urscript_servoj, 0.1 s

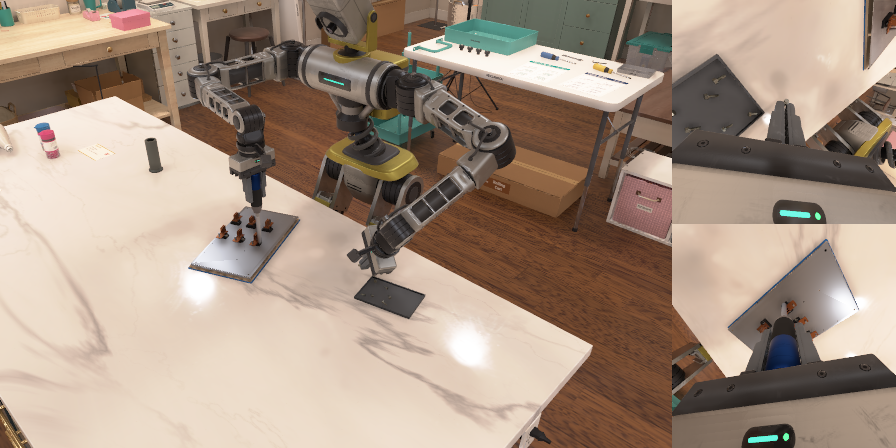R joints 89 14 -91 91 -91 88 -9, 424 7 931, 0 1 -100, 100 -6 0, 31. L joints 80 75 -112 97 -56 61 -26, 335 306 808, -18 -56 -81, -43 -69 58, 2. Torso joints 398. Base. Camera 1246 1035 1683, -62 -56 -54, -67 74 0
servoj([1.5515, 0.2360, -1.5875, 1.5954, -1.5892, 1.5407, -0.1547]) # right
rq_move(183) # right
servoj([1.3885, 1.3171, -1.9505, 1.6967, -0.9696, 1.0703, -0.4605]) # left
rq_move(251) # left
set_torso([0.398])
set_base([0.000, 0.000, 0.0000])

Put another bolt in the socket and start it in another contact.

servoj([1.5491, 0.2410, -1.5877, 1.6044, -1.5907, 1.5351, -0.1513]) # right
rq_move(255) # right
servoj([1.3118, 1.2831, -1.9049, 1.7014, -0.8410, 0.9845, -0.8366]) # left
rq_move(254) # left
set_torso([0.399])
set_base([0.000, 0.000, -0.0002])
